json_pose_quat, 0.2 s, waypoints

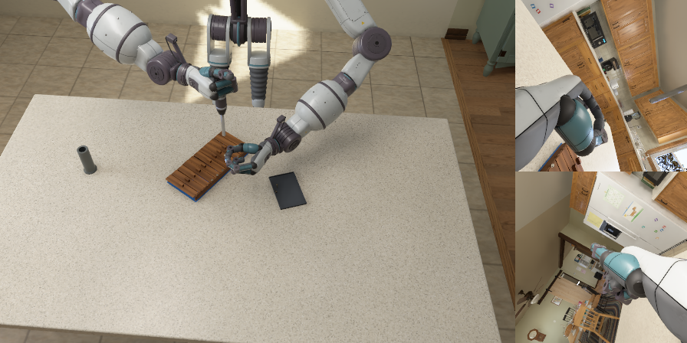R 682 103 509, -24 97 6, 97 25 -3, 0, tips 85 117 98, 32 44 79, 7 43 72. L 701 31 183, 14 -98 13, -99 -13 9, 0, tips 24 -49 133, 28 -65 135, 9 -54 86. Base. Camera 1721 210 1376, -63 -4 -77, -8 100 1
{"right": {"position": [0.682, 0.103, 0.509], "rotation": [0.582, -0.430, -0.534, -0.438], "gripper": 0.000, "thumb": [0.085, 0.117, 0.098], "index": [0.032, 0.044, 0.079], "middle": [0.007, 0.043, 0.072]}, "left": {"position": [0.701, 0.031, 0.183], "rotation": [0.518, 0.517, -0.408, 0.546], "gripper": 0.000, "thumb": [0.024, -0.049, 0.133], "index": [0.028, -0.065, 0.135], "middle": [0.009, -0.054, 0.086]}, "base": [0.000, 0.000, 0.000]}

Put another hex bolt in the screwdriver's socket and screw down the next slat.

{"right": {"position": [0.684, 0.100, 0.496], "rotation": [0.562, -0.447, -0.516, -0.467], "thumb": [0.083, 0.118, 0.098], "index": [0.032, 0.046, 0.076], "middle": [0.007, 0.047, 0.069]}, "left": {"position": [0.701, 0.030, 0.183], "thumb": [0.025, -0.051, 0.132], "index": [0.028, -0.063, 0.134], "middle": [0.009, -0.055, 0.086]}}
